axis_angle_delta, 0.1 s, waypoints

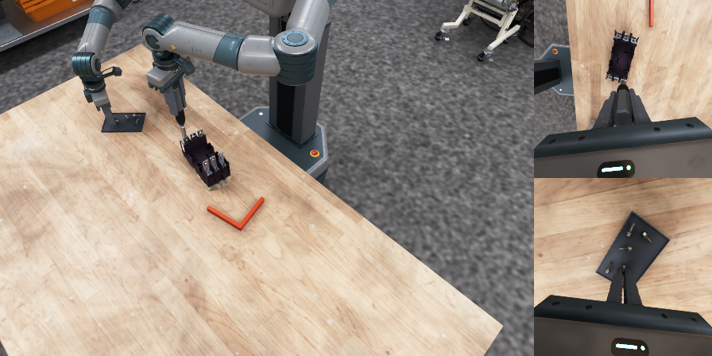R 696 -180 15, 0 0 -100, 32 95 0, 5. L 591 159 251, -1 -5 -100, 97 26 -2, 29. Base. Camera 1005 968 1083, -41 -42 -81, -72 70 0

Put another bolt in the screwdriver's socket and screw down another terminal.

right position: 0.0 0.0 -0.1; rotation: -0.41 0.03 0.91 0.4; gripper: 0.0
left position: 0.0 0.2 -1.0; gripper: 0.0
base: 0.0 -0.1 0.0
